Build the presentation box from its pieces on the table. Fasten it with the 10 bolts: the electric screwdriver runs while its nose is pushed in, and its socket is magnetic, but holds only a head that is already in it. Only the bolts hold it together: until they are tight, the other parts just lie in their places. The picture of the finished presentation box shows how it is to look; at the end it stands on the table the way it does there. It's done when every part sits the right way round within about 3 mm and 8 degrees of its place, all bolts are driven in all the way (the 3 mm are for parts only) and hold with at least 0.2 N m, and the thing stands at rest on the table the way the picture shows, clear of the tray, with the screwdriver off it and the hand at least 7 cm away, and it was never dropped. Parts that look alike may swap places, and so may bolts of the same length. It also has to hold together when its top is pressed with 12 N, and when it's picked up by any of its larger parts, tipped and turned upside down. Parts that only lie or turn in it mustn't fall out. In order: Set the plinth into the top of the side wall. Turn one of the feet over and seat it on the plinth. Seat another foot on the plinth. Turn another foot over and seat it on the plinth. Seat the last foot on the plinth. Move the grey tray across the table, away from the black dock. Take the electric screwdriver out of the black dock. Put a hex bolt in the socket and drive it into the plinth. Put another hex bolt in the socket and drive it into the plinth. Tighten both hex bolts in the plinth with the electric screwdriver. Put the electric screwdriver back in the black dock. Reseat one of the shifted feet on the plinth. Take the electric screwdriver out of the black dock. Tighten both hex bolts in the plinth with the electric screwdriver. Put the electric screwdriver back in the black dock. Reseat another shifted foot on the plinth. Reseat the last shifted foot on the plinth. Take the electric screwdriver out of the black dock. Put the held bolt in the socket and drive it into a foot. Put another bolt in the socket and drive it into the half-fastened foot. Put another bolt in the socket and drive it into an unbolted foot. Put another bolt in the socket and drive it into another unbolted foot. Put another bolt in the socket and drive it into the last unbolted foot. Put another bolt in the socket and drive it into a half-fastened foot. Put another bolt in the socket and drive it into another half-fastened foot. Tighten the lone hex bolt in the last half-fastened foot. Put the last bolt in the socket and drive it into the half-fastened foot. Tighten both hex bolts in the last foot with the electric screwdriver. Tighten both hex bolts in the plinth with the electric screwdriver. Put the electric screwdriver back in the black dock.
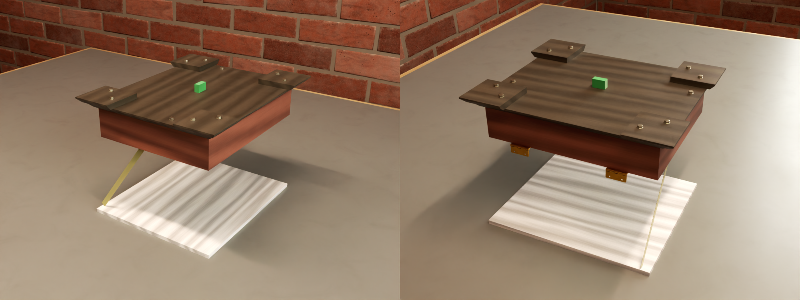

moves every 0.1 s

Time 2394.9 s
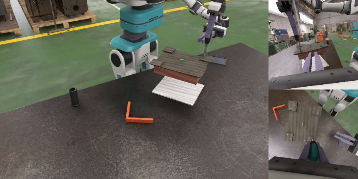C537 R593625528494600503546500589027e523571522 L596648565431514429428500569013e611637681

hold
hold
hold
hold
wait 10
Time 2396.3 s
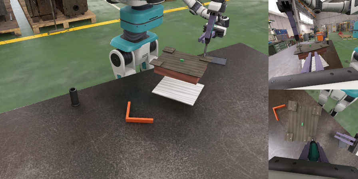C537 R593625528494600503546500589027e523571522 L596648565431514429428500569013e611637681

hold
hold
hold
hold
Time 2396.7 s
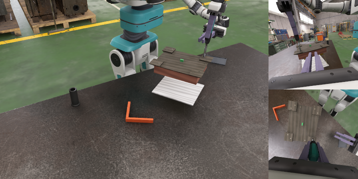C537 R593625528494600503546500589027e523571522 L596648565431514429428500569013e611637681

hold
hold
hold
hold
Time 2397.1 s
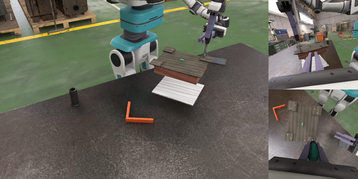C537 R593625528494600503546500589027e523571522 L596648565431514429428500569013e611637681

hold
hold
hold
hold
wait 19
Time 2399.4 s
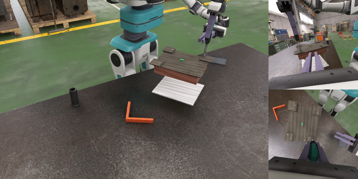C537 R593625528494600503546500589027e523571522 L596648565431514429428500569013e611637681

hold
hold
hold
hold
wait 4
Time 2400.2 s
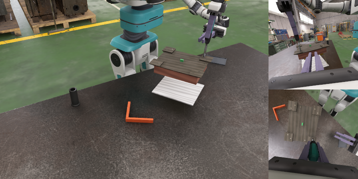C537 R593625528494600503546500589027e523571522 L596648565431514429428500569013e611637681

hold
hold
hold
hold
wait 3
